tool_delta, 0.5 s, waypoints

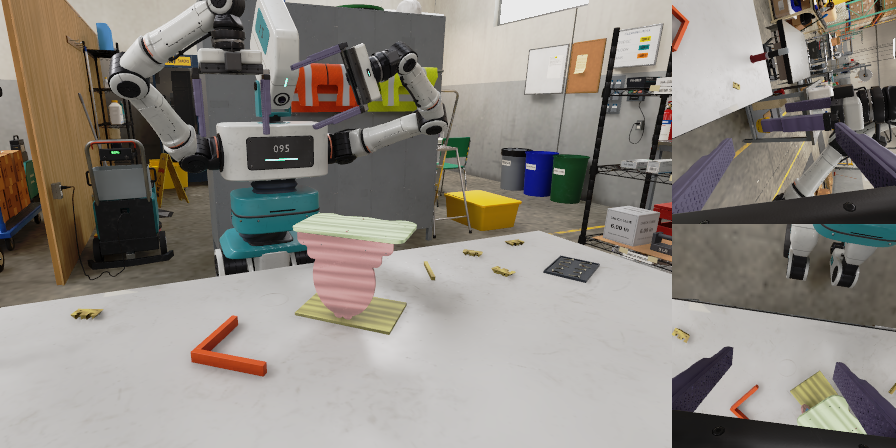R -224 54 966, 0 100 1, 93 -1 37, 128. L -65 -18 1020, -87 35 -34, -34 -94 -9, 128. Base. Camera 409, 0 27 96, 100 0 0

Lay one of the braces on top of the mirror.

R500500500 L518420447542502531500
